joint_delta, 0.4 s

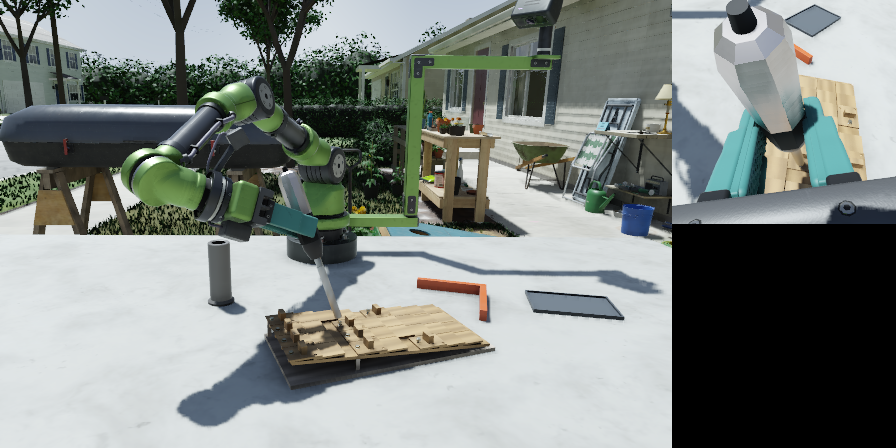R joints 30 58 17 56 -24 148 -27, 448 -28 180, -38 84 -38, 82 50 28, 30. Camera 1157 4 359, -97 2 -24, 2 100 1

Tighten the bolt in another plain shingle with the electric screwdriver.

R497492504497499510505471
